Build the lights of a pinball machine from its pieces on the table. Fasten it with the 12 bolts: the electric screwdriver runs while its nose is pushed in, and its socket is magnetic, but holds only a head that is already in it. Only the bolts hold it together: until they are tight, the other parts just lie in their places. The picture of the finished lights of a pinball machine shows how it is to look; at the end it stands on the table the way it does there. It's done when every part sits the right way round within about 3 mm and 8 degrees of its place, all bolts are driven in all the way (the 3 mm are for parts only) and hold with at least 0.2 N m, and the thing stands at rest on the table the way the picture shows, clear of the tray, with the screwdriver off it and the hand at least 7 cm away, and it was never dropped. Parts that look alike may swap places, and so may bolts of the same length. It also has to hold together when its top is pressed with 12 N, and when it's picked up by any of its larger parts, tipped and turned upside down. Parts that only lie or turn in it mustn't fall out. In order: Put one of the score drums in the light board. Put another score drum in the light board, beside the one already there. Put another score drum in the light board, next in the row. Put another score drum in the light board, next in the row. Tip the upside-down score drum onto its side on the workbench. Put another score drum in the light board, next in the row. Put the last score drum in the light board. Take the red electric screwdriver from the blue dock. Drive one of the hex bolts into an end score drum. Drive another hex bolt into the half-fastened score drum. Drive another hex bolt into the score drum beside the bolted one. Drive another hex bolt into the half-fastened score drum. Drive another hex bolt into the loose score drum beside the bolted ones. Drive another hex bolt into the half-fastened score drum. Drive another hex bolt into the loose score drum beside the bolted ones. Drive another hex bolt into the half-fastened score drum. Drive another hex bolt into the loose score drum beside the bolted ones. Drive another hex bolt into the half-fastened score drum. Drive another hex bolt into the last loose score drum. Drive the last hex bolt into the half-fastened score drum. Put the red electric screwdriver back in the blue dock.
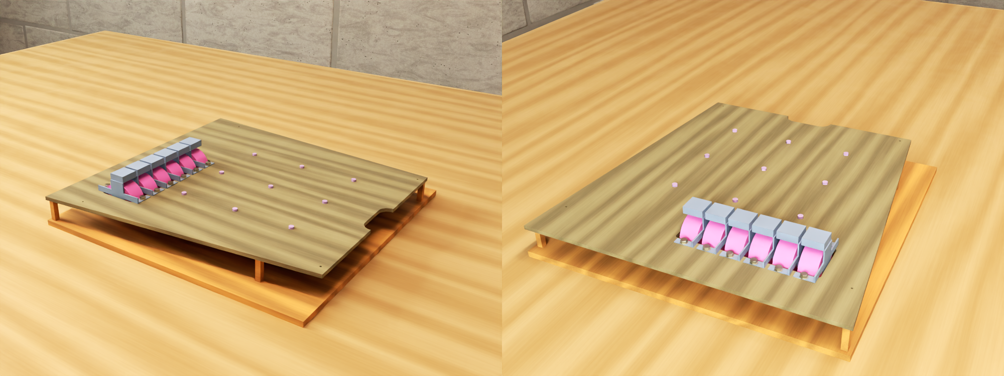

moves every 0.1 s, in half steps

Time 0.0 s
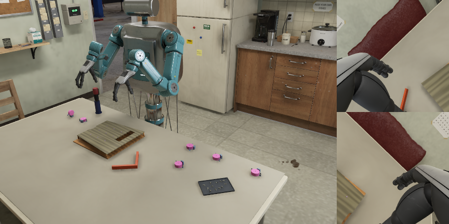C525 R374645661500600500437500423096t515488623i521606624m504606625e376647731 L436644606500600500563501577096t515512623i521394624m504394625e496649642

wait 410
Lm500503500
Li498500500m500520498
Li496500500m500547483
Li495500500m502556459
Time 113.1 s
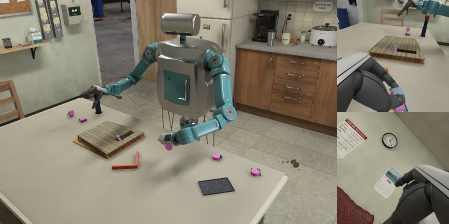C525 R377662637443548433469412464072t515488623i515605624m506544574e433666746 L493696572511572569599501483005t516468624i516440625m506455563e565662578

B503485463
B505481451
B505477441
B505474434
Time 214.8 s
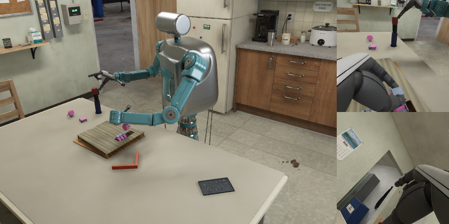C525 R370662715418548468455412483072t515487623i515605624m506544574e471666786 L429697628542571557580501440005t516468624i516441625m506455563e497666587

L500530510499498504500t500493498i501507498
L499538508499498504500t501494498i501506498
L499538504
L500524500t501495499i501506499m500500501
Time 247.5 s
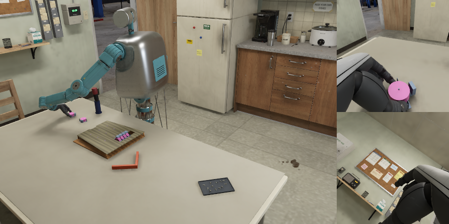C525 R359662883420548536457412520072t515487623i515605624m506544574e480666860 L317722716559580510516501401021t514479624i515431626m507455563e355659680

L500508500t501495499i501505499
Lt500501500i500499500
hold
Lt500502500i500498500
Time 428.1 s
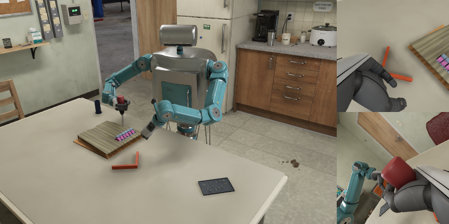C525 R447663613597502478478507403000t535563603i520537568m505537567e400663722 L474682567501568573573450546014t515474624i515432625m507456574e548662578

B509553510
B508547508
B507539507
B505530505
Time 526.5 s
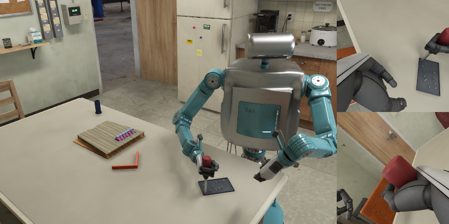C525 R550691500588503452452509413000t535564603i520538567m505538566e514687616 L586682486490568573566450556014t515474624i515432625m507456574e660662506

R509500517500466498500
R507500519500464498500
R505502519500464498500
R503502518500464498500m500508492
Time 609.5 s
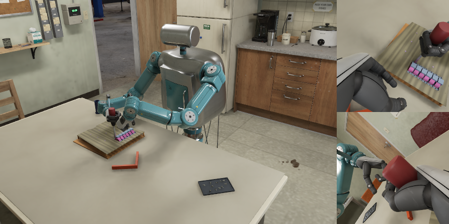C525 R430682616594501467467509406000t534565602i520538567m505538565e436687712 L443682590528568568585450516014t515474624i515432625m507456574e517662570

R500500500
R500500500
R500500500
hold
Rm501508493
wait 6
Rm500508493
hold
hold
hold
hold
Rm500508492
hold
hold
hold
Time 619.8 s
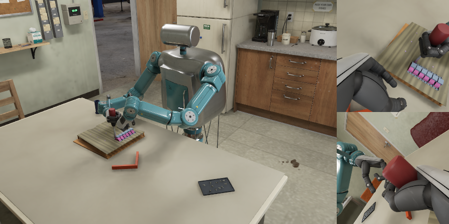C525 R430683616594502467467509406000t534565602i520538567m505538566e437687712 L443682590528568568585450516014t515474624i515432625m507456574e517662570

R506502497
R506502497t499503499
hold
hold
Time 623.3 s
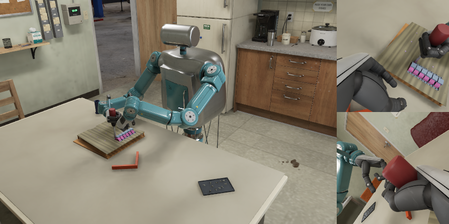C525 R430683616594502467467508406000t535565602i520538567m506538566e437687712 L443682590528568568585450516014t515474624i515432625m507456574e517662570

R502502498t499503499
R501502496
hold
Rm500508493
Rt499503498
R498502500
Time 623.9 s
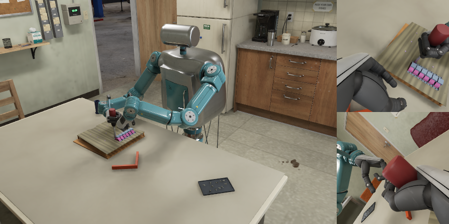C525 R430684616594503467467509406000t535565603i520538567m506538566e437687712 L443682590528568568585450516014t515474624i515432625m507456574e517662570

Rt499503497
R498502502
hold
hold
hold
hold
hold
Rm499508493
hold
hold
hold
hold
Rt499502499m500508493
hold
hold
Rm501508493
hold
hold
hold
hold
hold
Rm500508492
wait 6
R502502498
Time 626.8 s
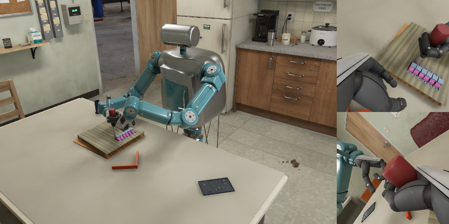C525 R430684616594502467467509406000t535565602i520538567m506538566e437687712 L443682590528568568585450516014t515474624i515432625m507456574e517662570

hold
R504502497
R504502497
R504502499
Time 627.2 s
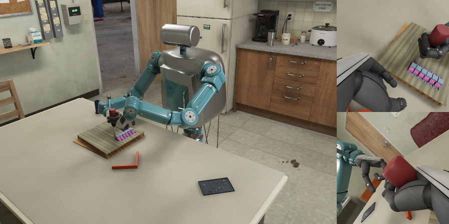C525 R430684615594503467466509406000t535565602i520538567m506538565e437687712 L443682590528568568585450516014t515474624i515432625m507456574e517662570

hold
R498502500m499508493
hold
R498502500
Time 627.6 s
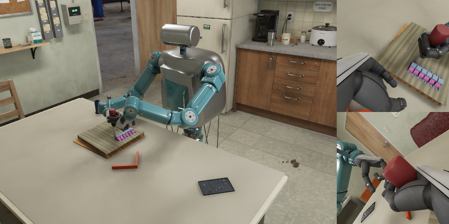C525 R430684616594503467466509406000t535565602i520538567m505538565e437687712 L443681590528568568585450516014t515474624i515432625m507456574e517662570

R498502502m500508493
R499502504t500502499
hold
hold
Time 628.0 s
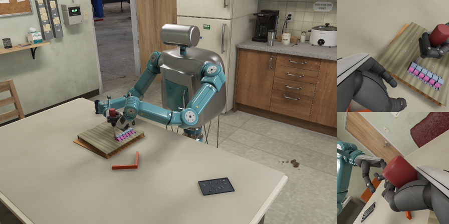C525 R430684616594503467467509406000t535565602i520538567m505538566e437687712 L443682590528568568585450516014t515474624i515432625m507456574e517662570

hold
Rt499502499
hold
Rm501508493
hold
hold
hold
hold
hold
hold
Rt499503498
hold
hold
Rm500508492
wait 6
Rm499508493
Ri501509490
hold
hold
R502502498t499503497
R503502495
Rm501508492
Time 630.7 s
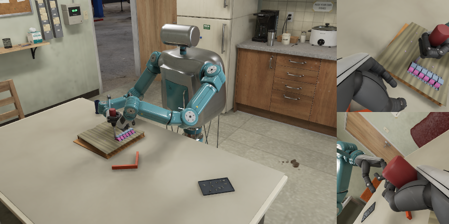C525 R430684616594503467467509406000t535566601i520538567m505538566e437687712 L443681590528568568585450516014t515474624i515432625m507456574e517662570

R504502499
R502502500t499502499
R498502498
hold
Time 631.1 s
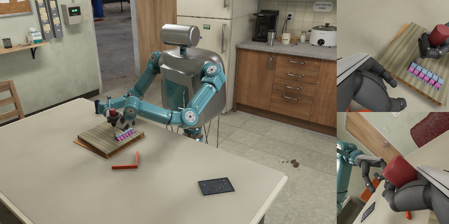C525 R430684615594503467466509406000t534566601i520538567m506538565e437687712 L443681590528568568585450516014t515474624i515432625m507456574e517662570

R498502500
R498502502m500508493
R499502504
Rt499502499
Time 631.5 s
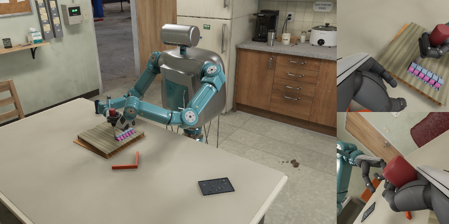C525 R430684616594503467467509406000t534566601i520538567m506538566e437687712 L443682590528568568585450516014t515474624i515432625m507456574e517662570

hold
Rt500502500
hold
hold
hold
hold
Rt499503498
hold
hold
Rt499503497
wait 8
Rt499502499
hold
hold
hold
hold
hold
hold
R502504498
hold
R504502497
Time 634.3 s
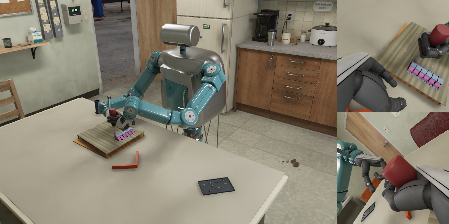C525 R430684616594503467467508406000t535565602i520538567m506538566e437687712 L443681590528568568585450516014t515474624i515432625m507456574e517662570

hold
Rm499508493
hold
R500502498
R498502498
hold
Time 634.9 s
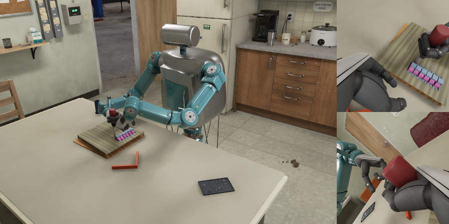C525 R430684615594503467466509406000t534565602i520538567m505538566e437687712 L443681590528568568585450516014t515474624i515432625m507456574e517662570

R498502502m501508493
R499502504
R499502504
Rt500502499i502508490
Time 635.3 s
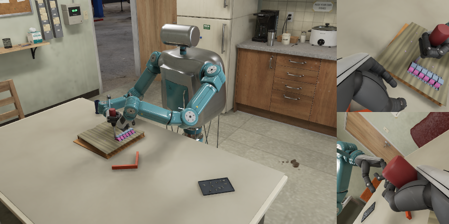C525 R430684616594503467467509406000t534565602i520538567m506538566e437687712 L443682590528568568585450516014t515474624i515432625m507456574e517662570

hold
hold
Rt499502499
Rm500508492
hold
hold
hold
hold
Ri501509490
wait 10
Rt499503498
hold
hold
hold
hold
R502504500i501509491
R501504496
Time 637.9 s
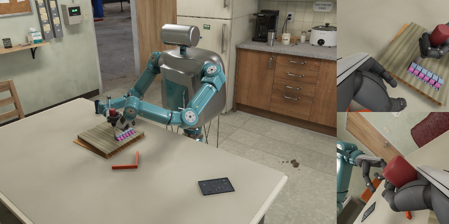C525 R430684616594503467467508406000t535565602i520538567m506538566e437687712 L443682590528568568585450516014t515474624i515432625m507456574e517662570

R503502495
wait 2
R500502500
R498502498
R496502499
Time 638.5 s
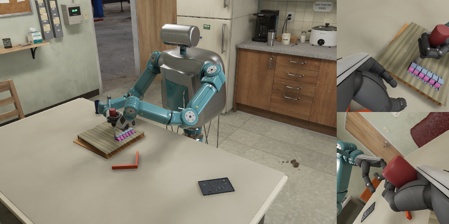C525 R430684616594503467466509406000t535565602i520538567m506538565e437687712 L443681590528568568585450516014t515474624i515432625m507456574e517662570

R498502502m499508493
R501502506
hold
Rm500508493
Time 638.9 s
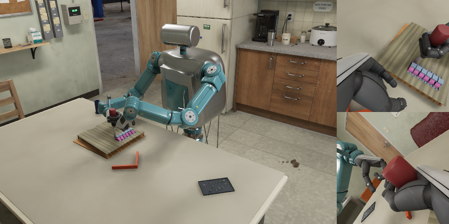C525 R430684616594503467467508406000t535565602i520539567m505539566e437687712 L443682590528568568585450516014t515474624i515432625m507456574e517662570

hold
hold
hold
hold
Rm501508492
hold
hold
hold
hold
hold
hold
Ri501508490
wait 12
R500500500
R500498500
R500496500500500500500
R500492500m500508493
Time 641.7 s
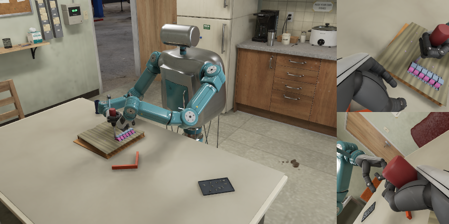C525 R430683616594503467467508406000t535565602i520538567m506538566e437687712 L443682590528568568585450516014t515474624i515432625m507456574e517662570

R500488500
R500484500
R500482500i502509490
R500484500500500502500
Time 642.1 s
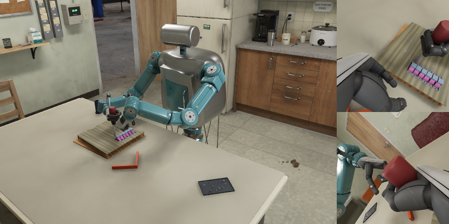C525 R430680616594502467467508406000t535565602i520538567m505538566e436687712 L443682590528568568585450516014t515474624i515432625m507456574e517662570

hold
hold
Rt498502497m500508492
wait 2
Rt499502499
hold
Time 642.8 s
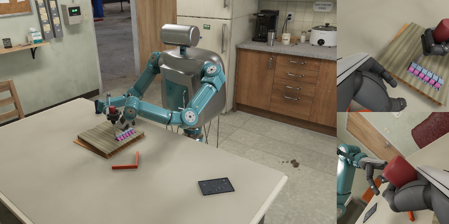C525 R430680616594503467467508406000t534565600i520538567m505538566e436687712 L443682590528568568585450516014t515474624i515432625m507456574e517662570

R498502500
R496506501500500500500t499502500
R496506501
R498506502500500500500
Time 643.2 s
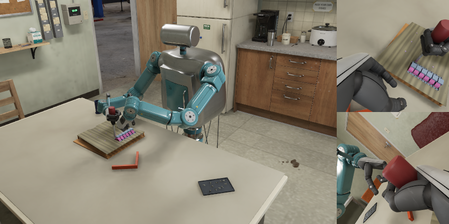C525 R430681616594502467467508406000t534565602i520538567m505538566e436687712 L443682590528568568585450516014t515474624i515432625m507456574e517662570

R500504502t500502499
hold
Ri501509491
Rt499503499
hold
Rt499503498
hold
hold
hold
hold
hold
hold
hold
hold
hold
hold
Rm500508493
Ri501509490
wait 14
Ri502508490
hold
Rm501508492
hold
hold
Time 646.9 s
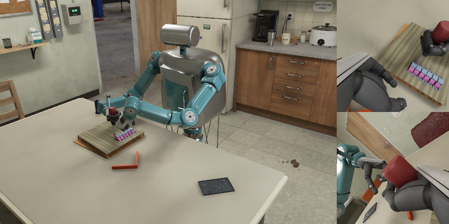C525 R430681617594502467467509406000t535565601i520538567m506538565e436687712 L443682590528568568585450516014t515474624i515432625m507456574e517662570

Rt499502498
hold
Rm500508492
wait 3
Ri501509490
hold
hold
Rm500508493
Rt500502499
R500502500
R500504500
hold
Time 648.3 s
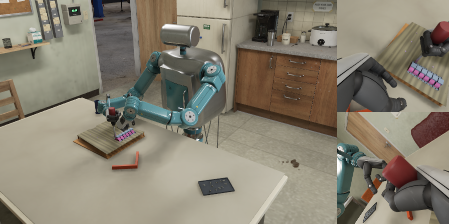C525 R430682617594502467467508406000t535565601i520538567m506538566e436687712 L443682590528568568585450516014t515474624i515432625m507456574e517662570

R500502500
hold
hold
R500500500
R500502498t499503499
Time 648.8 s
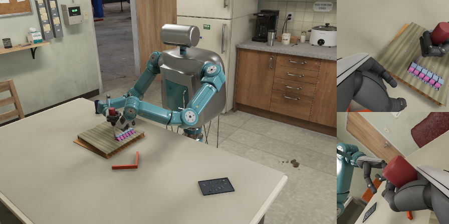C525 R430683616594502467467509406000t535565601i520538567m506538566e437687712 L443682590528568568585450516014t515474624i515432625m507456574e517662570

Rm499508492
R500500498
hold
Ri501509491
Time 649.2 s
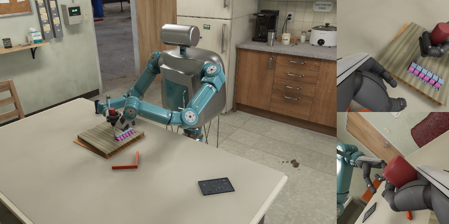C525 R430683616594502467467509406000t535565602i520538567m505538565e437687712 L443682590528568568585450516014t515474624i515432625m507456574e517662570

hold
Rm501508493
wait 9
Rt499503498
hold
Rm500508492
hold
Rt499503497
Ri502508490
hold
Rt499502498
hold
Rt499502499
hold
hold
hold
hold
hold
hold
hold
Rt499502499
hold
hold
Ri501509490
hold
hold
